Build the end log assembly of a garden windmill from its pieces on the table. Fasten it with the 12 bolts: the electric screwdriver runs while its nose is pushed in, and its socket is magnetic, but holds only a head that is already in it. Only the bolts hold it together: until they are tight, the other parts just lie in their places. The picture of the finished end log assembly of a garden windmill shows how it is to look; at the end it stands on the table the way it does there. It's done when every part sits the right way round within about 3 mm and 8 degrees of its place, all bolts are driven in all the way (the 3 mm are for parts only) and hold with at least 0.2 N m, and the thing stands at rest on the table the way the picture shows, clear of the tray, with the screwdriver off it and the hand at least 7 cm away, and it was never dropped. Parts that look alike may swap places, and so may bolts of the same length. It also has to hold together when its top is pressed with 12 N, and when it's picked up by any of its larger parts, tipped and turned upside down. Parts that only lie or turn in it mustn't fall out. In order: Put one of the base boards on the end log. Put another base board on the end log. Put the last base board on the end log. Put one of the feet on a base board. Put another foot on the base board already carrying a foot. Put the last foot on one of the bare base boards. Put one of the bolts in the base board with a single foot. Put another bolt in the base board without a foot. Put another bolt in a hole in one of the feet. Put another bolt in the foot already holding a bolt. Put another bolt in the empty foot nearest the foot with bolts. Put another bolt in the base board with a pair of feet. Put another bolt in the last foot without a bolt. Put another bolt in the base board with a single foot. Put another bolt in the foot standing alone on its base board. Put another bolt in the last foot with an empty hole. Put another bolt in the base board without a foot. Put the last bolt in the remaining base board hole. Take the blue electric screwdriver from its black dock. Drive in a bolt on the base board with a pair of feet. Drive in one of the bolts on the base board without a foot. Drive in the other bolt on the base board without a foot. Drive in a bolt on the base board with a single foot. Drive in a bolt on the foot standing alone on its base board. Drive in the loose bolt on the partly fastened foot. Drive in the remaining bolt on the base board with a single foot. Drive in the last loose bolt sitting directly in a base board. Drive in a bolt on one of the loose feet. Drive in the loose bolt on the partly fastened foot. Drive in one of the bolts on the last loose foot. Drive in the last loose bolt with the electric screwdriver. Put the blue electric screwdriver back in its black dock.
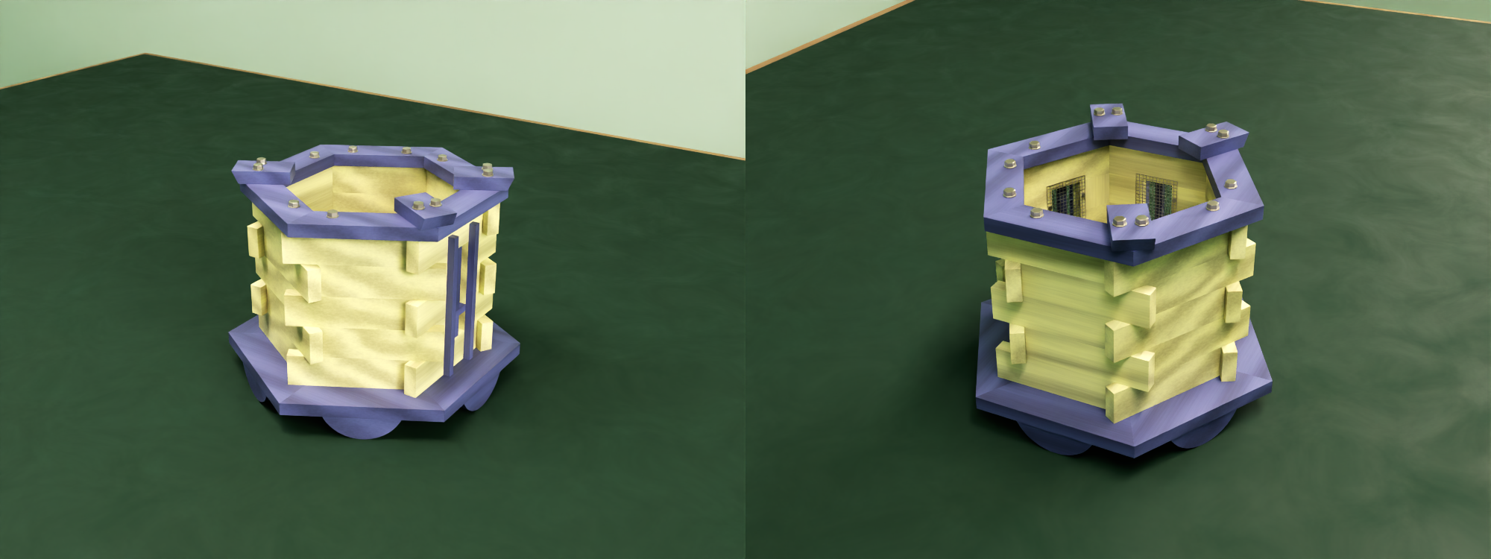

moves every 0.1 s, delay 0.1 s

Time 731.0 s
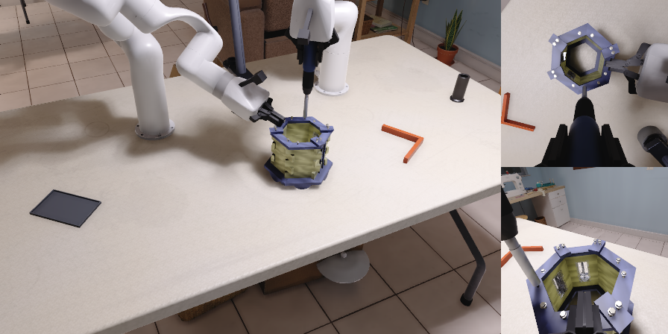C538 R518668508584535458452511413000e396574527 L536627516500600501405500531034e568564618

L500505500
L500505500
L500505500
L500506500
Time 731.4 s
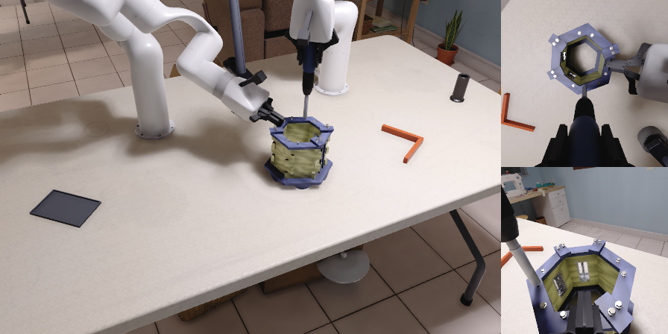C538 R518668508584535458452511413000e396574527 L536627516500600501405500531034e568564618

hold
L501506500
hold
hold
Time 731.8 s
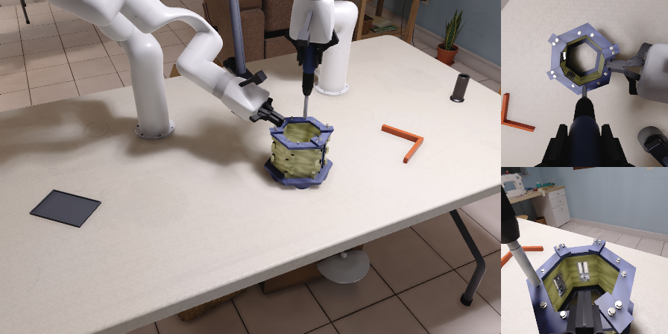C538 R518668508584535458452511413000e396574527 L536628516500600501405500532034e568564618

L500505501
hold
hold
L500505500
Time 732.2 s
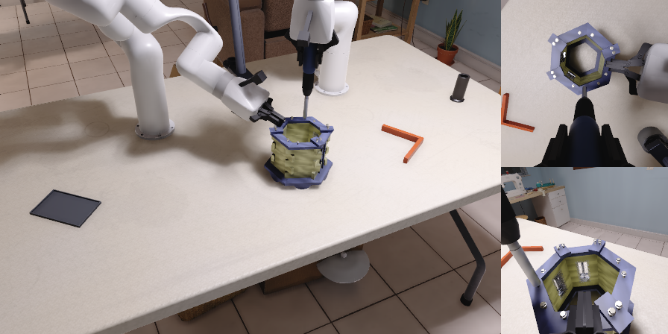C538 R518668508584535458452511413000e396574527 L536628516500600501405500531034e568564618

hold
hold
L500506500
hold
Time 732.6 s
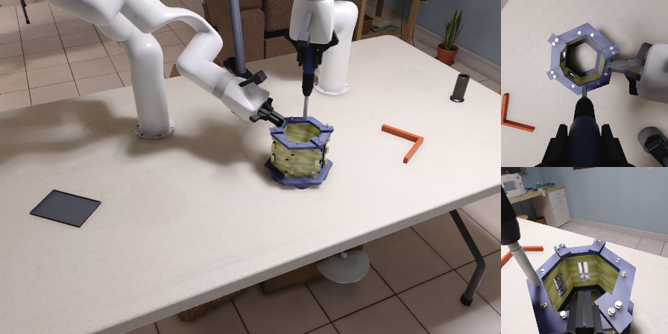C538 R518668508584535458452511413000e396574527 L536628516500600501405500531034e568564618

hold
L501506501
hold
hold
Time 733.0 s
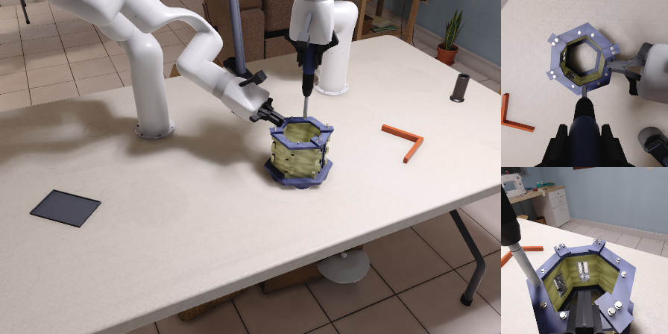C538 R518668508584536458452511413000e396574527 L536628516500600501405500531034e568564618

L500506500
hold
L500507500
hold
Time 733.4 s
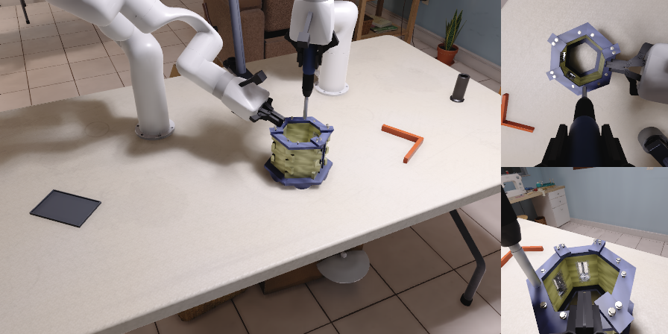C538 R518668508584535458452511413000e396574527 L536629516500600501405500531034e568564618

hold
hold
hold
hold
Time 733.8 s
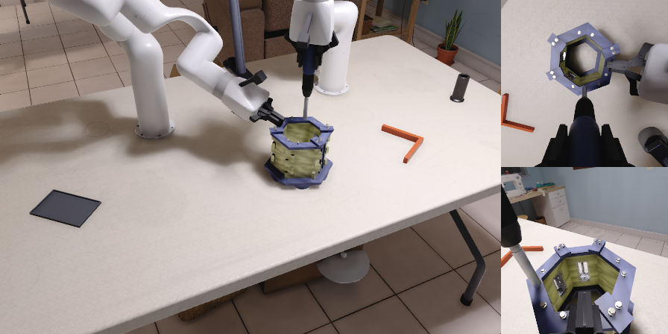C538 R518668508584535458452511413000e396574527 L536629516500600501405500531034e568564618

hold
hold
L500507501
hold
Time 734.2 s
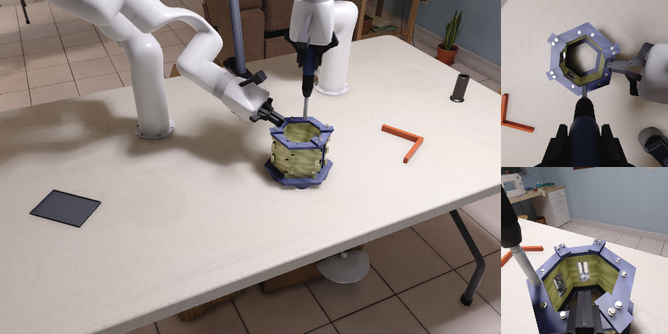C538 R518668508584535458452511413000e396574527 L536629516500600501405500531034e568564618

hold
hold
hold
hold
